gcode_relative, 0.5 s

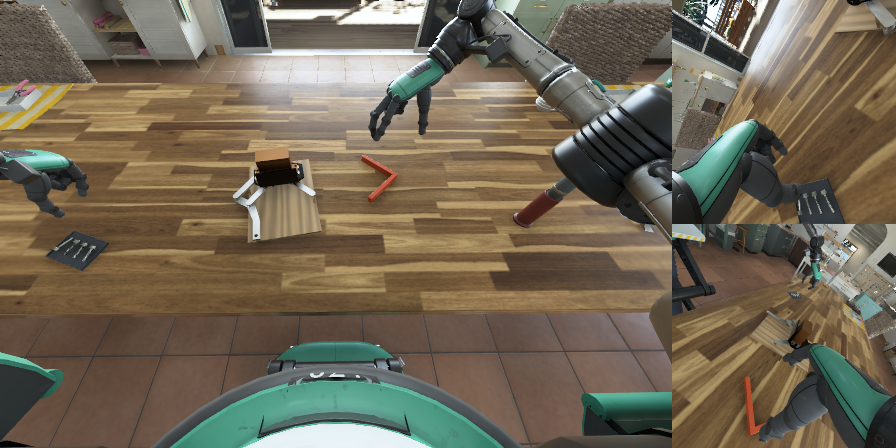R 596 -154 189, -11 1 -99, -18 98 3, 96, tips 15 -10 124, 23 103 125, 7 104 125, -10 40 66, -21 39 60. L 442 545 143, -10 28 -95, -99 7 12, 31, tips 15 -11 125, 15 -70 125, 6 -43 74, -10 -41 66, -21 -39 60. Base. Head -1 49. Camera 136 -1 507, 54 -1 -84, -1 -100 0

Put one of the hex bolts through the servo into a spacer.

T2 G91 G1 X-18.3 Y65.5 Z-35.3 A12.0 B-3.2 C27.4 S9.4
T2 M100 (thumb) 0.1 -10.1 -1.0
T2 M100 (index) 0.2 8.1 -0.8
